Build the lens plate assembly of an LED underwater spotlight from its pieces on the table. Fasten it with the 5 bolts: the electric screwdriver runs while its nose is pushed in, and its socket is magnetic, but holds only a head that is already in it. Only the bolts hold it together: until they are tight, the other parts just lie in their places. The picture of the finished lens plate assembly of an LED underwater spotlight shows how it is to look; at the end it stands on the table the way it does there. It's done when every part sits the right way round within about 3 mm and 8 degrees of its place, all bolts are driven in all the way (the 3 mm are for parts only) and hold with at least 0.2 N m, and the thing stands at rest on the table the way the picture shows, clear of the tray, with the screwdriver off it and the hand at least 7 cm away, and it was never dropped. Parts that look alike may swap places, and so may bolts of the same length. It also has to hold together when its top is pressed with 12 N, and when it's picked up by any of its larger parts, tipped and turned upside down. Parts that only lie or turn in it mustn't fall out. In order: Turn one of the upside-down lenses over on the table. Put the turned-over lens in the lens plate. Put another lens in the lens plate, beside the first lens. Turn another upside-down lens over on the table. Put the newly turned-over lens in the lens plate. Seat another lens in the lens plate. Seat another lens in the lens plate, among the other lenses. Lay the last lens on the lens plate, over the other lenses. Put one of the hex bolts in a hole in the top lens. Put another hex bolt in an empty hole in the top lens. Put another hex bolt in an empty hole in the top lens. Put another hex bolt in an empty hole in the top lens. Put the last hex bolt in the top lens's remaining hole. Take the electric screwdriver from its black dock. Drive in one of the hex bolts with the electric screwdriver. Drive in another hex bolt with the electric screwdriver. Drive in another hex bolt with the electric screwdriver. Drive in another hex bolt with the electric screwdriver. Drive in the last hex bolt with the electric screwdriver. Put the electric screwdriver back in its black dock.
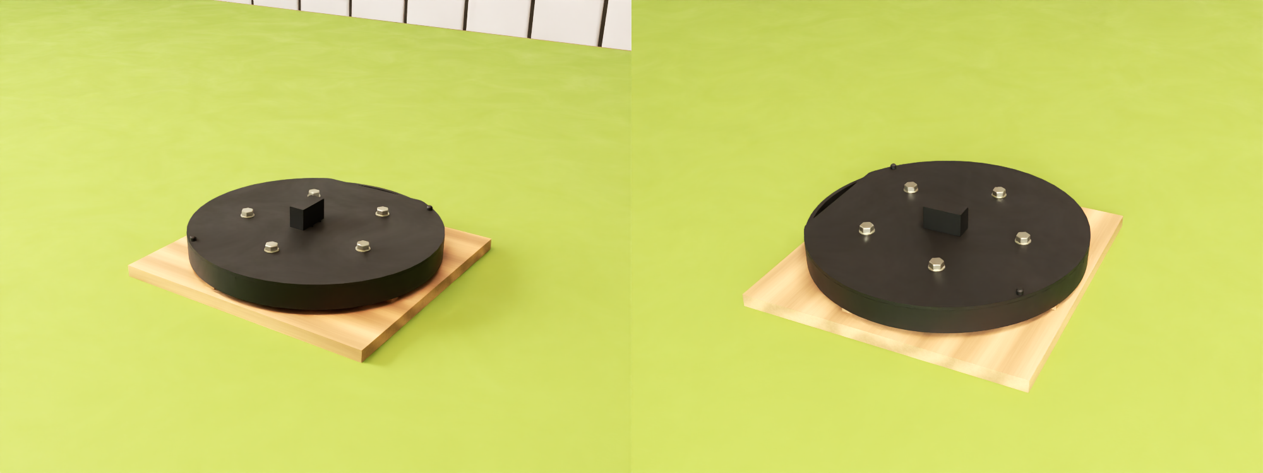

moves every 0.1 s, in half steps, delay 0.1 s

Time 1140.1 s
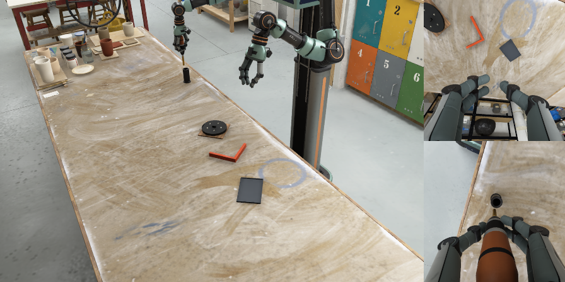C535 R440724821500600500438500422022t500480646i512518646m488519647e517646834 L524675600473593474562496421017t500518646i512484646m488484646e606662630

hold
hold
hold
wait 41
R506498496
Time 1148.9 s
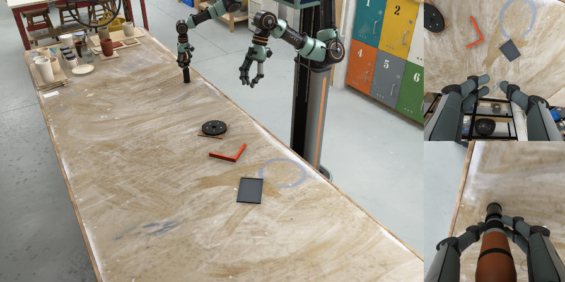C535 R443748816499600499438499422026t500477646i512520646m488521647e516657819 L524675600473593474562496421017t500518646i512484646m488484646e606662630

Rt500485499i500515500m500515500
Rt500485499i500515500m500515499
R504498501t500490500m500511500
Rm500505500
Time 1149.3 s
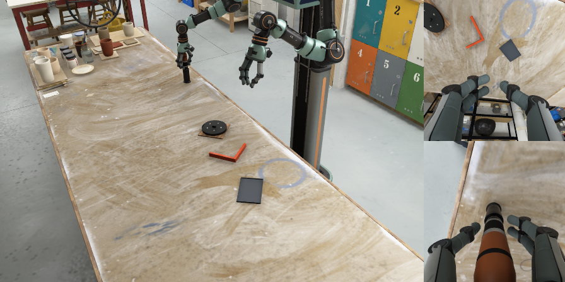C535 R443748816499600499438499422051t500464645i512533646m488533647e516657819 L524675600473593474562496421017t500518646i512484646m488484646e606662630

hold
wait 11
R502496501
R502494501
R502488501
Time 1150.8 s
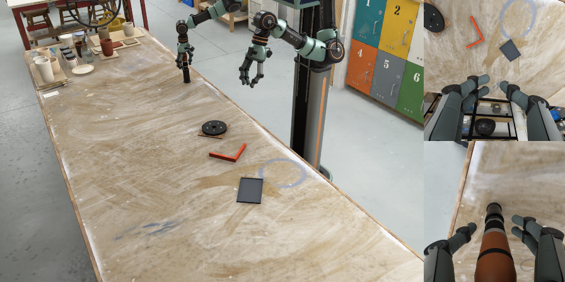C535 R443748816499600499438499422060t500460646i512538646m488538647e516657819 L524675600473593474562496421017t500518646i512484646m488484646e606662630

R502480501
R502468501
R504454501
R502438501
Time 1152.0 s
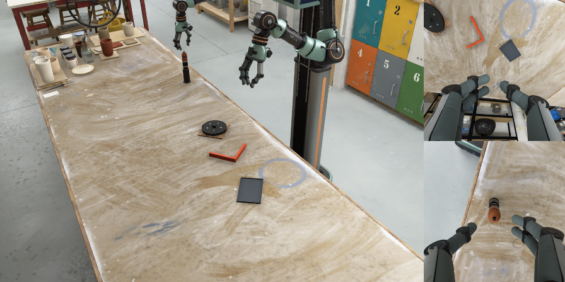C535 R443716816499600500438499422060t500460646i512538646m488538647e518641839 L524675600473593474562496421017t500518646i512484646m488484646e606662630

hold
hold
hold
hold
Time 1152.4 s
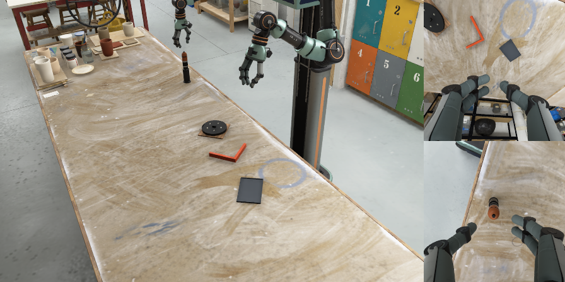C535 R442713816499600499438499422060t500460646i512538646m488538647e518639840 L524675600473593474562496421017t500518646i512484646m488484646e606662630

hold
hold
hold
hold
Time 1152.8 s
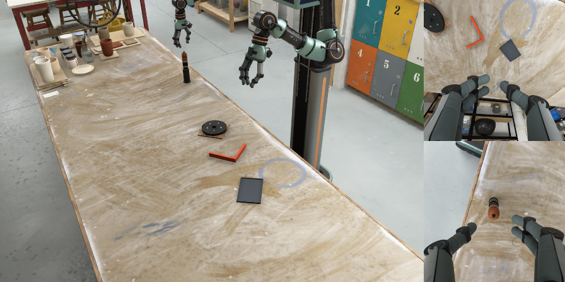C535 R442713816499600499438499422060t500460646i512538646m488538647e518639840 L524675600473593474562496421017t500518646i512484646m488484646e606662630

hold
hold
hold
hold
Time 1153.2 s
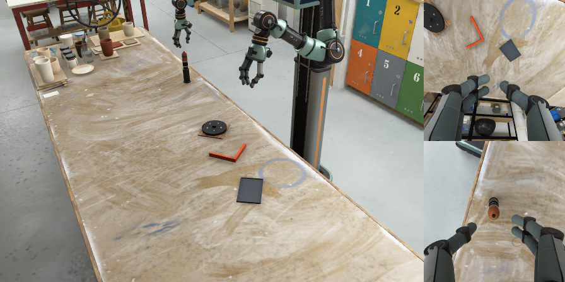C535 R442713816499600499438499422060t500460646i512538646m488538647e518639840 L524675600473593474562496421017t500518646i512484646m488484646e606662630

done
